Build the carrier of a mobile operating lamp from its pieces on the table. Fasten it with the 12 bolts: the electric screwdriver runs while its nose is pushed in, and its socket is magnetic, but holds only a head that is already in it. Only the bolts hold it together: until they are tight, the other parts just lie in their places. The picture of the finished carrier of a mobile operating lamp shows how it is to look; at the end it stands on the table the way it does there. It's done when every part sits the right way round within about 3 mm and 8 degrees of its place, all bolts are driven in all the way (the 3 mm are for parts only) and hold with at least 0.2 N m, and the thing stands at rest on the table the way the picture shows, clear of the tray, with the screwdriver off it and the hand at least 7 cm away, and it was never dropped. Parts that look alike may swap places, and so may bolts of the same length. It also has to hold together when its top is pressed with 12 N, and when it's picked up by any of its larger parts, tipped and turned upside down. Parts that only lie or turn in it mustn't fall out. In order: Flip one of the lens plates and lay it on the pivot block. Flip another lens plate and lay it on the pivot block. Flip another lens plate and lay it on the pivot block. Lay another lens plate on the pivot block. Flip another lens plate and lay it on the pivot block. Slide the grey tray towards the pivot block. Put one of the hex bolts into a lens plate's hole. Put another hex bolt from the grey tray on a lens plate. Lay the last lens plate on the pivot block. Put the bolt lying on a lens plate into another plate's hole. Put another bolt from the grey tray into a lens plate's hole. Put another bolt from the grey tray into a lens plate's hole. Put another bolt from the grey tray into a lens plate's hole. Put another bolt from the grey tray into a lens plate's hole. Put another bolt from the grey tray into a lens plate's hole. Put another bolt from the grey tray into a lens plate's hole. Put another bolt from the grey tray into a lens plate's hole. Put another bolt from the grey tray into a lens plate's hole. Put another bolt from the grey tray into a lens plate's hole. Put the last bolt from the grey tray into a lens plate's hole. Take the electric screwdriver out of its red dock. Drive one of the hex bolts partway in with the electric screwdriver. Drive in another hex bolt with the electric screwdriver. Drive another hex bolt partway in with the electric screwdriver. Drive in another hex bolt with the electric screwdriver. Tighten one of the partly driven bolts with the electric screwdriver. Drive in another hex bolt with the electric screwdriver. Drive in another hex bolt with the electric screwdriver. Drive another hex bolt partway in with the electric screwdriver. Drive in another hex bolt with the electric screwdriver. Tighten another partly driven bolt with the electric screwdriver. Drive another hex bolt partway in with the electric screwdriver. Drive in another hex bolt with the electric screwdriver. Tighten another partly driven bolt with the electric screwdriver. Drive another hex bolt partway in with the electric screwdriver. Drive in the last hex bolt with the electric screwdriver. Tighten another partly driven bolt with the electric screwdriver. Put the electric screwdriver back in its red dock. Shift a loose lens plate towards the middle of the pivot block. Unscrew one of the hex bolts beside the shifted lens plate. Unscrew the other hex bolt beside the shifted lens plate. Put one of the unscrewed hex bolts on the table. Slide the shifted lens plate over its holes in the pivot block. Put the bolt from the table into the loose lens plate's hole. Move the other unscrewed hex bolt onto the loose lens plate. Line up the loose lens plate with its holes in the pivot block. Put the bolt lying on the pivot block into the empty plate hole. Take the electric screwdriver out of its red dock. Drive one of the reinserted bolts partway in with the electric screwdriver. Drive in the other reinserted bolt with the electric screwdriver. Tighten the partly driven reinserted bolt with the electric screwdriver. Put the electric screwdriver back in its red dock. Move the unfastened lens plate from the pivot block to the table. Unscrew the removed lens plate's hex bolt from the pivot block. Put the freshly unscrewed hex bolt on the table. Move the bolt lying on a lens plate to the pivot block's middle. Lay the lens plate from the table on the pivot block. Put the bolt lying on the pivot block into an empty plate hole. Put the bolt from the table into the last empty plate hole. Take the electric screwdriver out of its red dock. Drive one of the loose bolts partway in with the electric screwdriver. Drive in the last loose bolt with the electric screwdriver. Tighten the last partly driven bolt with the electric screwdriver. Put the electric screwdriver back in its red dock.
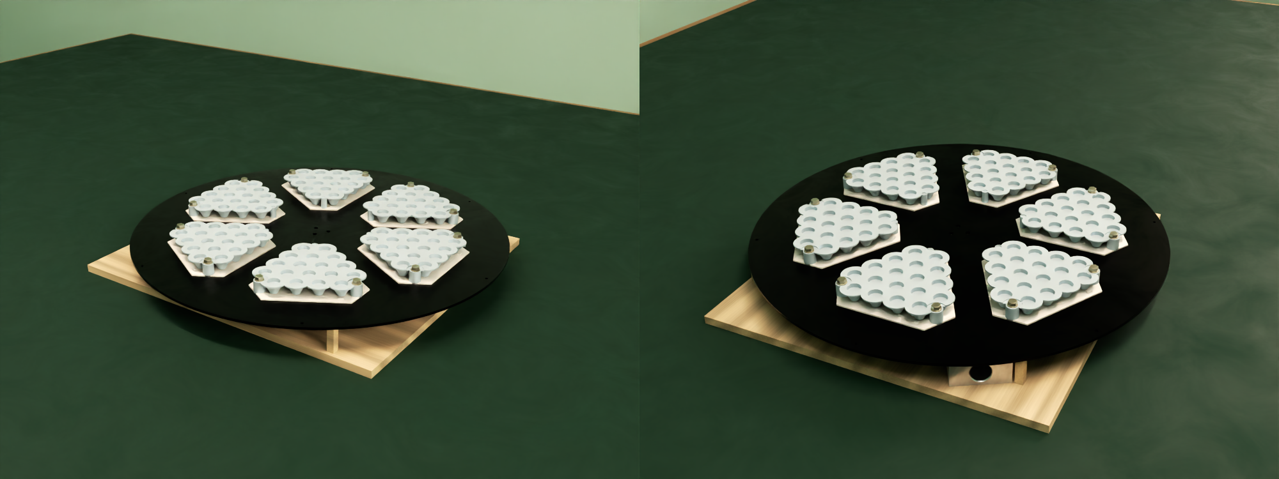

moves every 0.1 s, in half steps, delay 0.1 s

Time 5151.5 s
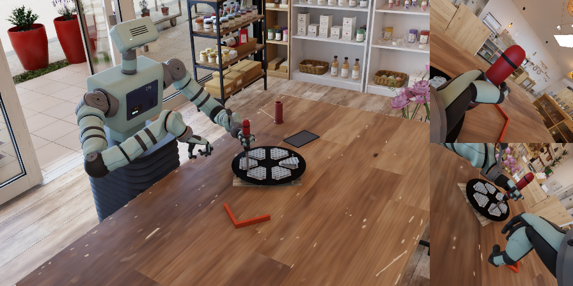C529 R471712604501600501598499522018t514518591i514560592m505536562e386691568 L513708614461504408408492538000t529447586i517470559m505471558e489728730

hold
hold
hold
hold
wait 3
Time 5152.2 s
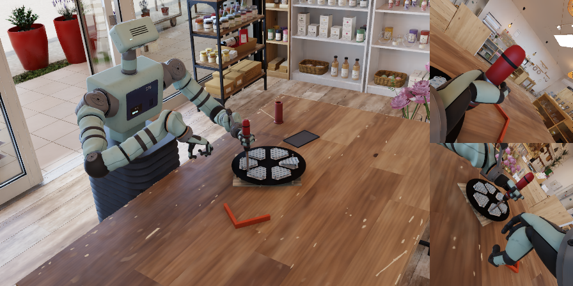C529 R471712604501600501598499522018t514518591i514560592m505536562e386691568 L513708614461504408408492538000t529447586i517470559m505471558e489728730

hold
hold
hold
hold
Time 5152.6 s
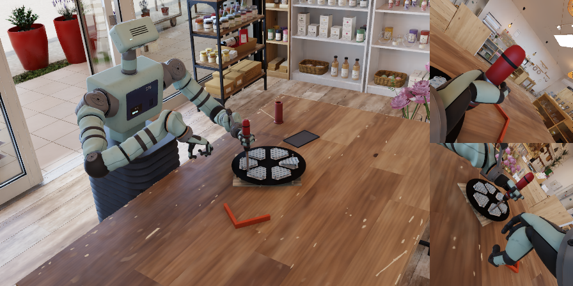C529 R471712604501600501598499522018t514518591i514560592m505536562e386691568 L513708614461504408408492538000t529447586i517470559m505471558e489728730

hold
hold
hold
hold
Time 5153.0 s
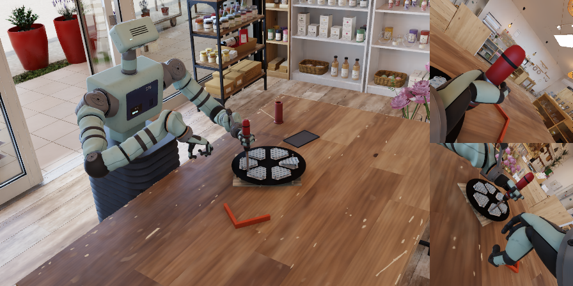C529 R471712604501600501598499522018t514518591i514560592m505536562e386691568 L513708614461504408408492538000t529447586i517470559m505471558e489728730

hold
hold
hold
hold
hold
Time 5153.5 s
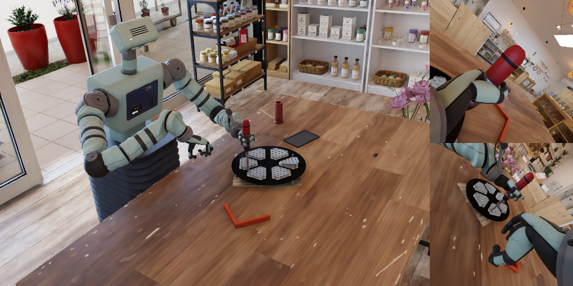C529 R471712604501600501598499522018t514518591i514560592m505536562e386691568 L513708614461504408408492538000t529447586i517470559m505471558e489728730

hold
hold
hold
hold
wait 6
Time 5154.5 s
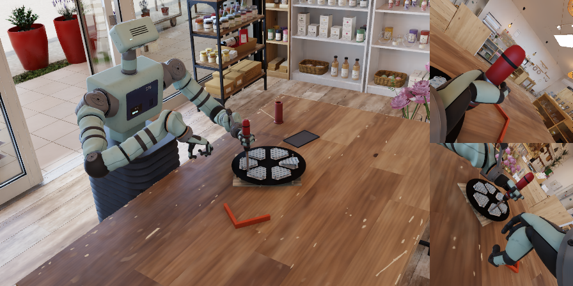C529 R471712604501600501598499522018t514518591i514560592m505536562e386691568 L513708614461504408408492538000t529447586i517470559m505471558e489728730

hold
hold
hold
hold
hold
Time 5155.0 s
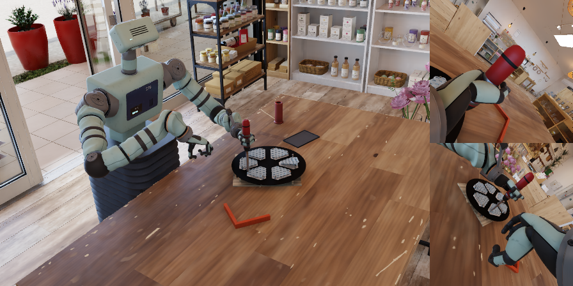C529 R471712604501600501598499522018t514518591i514560592m505536562e386691568 L513708614461504408408492538000t529447586i517470559m505471558e489728730

hold
hold
hold
hold
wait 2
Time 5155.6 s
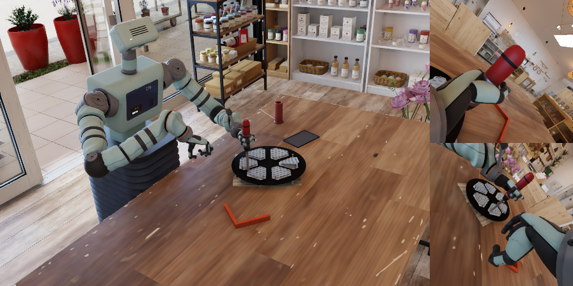C529 R471712604501600501598499522018t514518591i514560592m505536562e386691568 L513708614461504408408492538000t529447586i517470559m505471558e489728730

hold
hold
hold
hold
hold
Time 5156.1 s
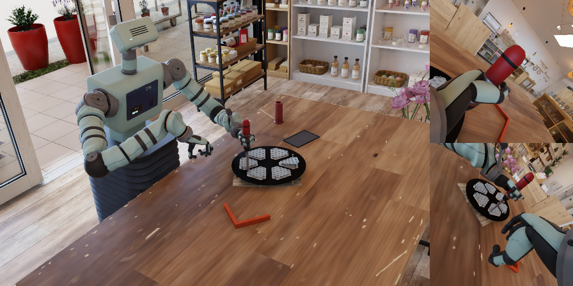C529 R471712604501600501598499522018t514518591i514560592m505536562e386691568 L513708614461504408408492538000t529447586i517470559m505471558e489728730

hold
hold
hold
hold
hold
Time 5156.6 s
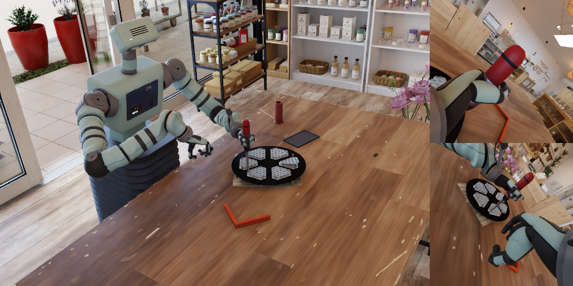C529 R471712604501600501598499522018t514518591i514560592m505536562e386691568 L513708614461504408408492538000t529447586i517470559m505471558e489728730

hold
hold
hold
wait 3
Li501490488
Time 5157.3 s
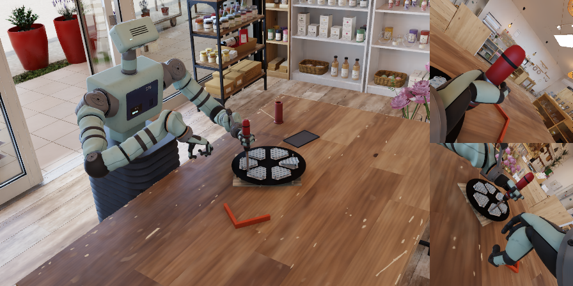C529 R471712604501600501598499522018t514518591i514560592m505536562e386691568 L513708614461504408408492538000t529447586i517470559m505471558e489728730

hold
hold
hold
hold
